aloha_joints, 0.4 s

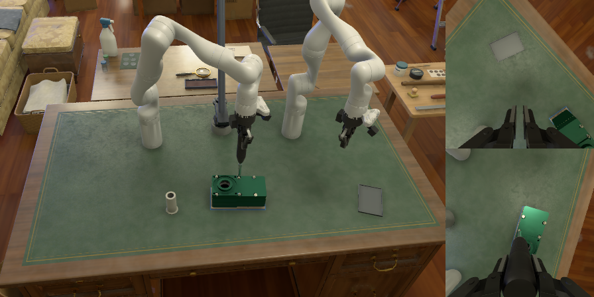R joints 26 29 -35 76 17 81 39, 387 25 296, 0 -1 -100, 98 17 0, 36. L joints -5 10 8 98 -2 71 -32, 426 405 291, 0 0 -100, 71 -71 0, 10. Camera 1457 -208 1349, -70 10 -71, 12 99 2
[-0.093, 0.179, 0.135, 1.719, -0.030, 1.245, -0.550, 0.12, 0.462, 0.510, -0.618, 1.319, 0.298, 1.414, 0.676, 0.42]

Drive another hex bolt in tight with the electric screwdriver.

[-0.093, 0.179, 0.135, 1.719, -0.030, 1.245, -0.550, 0.12, 0.461, 0.509, -0.618, 1.336, 0.299, 1.395, 0.673, 0.00]
